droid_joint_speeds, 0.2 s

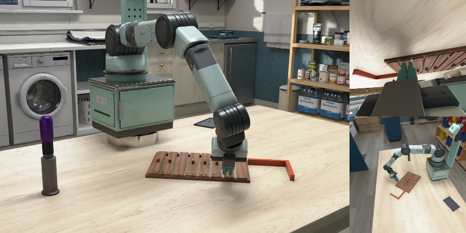R joints 8 76 3 60 19 74 27, 514 -2 803, -43 41 -80, -68 -73 0, 6. Camera 1345 -840 1243, -77 59 -24, 61 79 1

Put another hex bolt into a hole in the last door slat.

[0.01, 0.09, 0.00, -0.08, 0.00, 0.03, 0.01, 1.00]
